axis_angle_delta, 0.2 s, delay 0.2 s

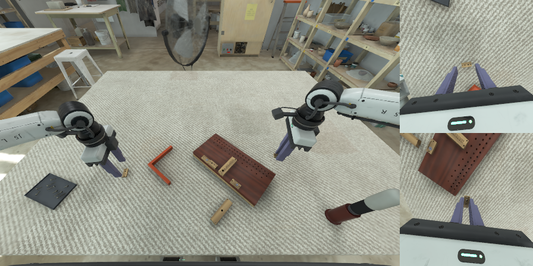R 445 -303 101, -1 -1 -100, 96 -27 0, 16. L 420 312 58, 0 0 -100, 99 13 0, 55. Base. Head 0 48. Camera 149 0 555, 67 0 -74, 0 -100 0

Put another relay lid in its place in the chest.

right position: 1.4 8.6 0.2; rotation: 0.04 -0.04 -1.00 9.5; gripper: 0.9
left position: 0.0 0.0 -0.1; rotation: -0.21 -0.97 0.08 0.4
base: 0.0 0.0 0.0
